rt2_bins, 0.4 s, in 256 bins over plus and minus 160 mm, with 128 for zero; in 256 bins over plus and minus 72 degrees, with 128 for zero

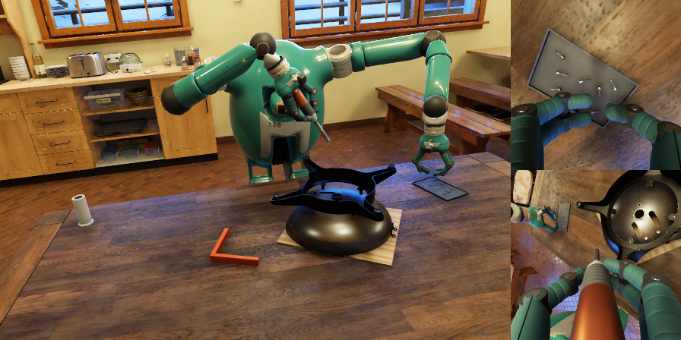R 445 4 315, 1 53 -85, 44 -76 -48, 19, tips 0 -19 145, 12 17 146, -12 17 146. L 422 437 44, 6 6 -100, -73 -68 -8, 14, tips 0 19 129, 12 -12 130, -12 -13 130. Base. Camera 1452 -291 614, -91 11 -41, 15 99 -8

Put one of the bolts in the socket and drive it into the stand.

0 128 128 128 128 128 128 246 128 127 128 128 128 128 128 129 128 128 128 127 128 128 128 255 128 126 130 128 124 130 128 125 130 128 128 128
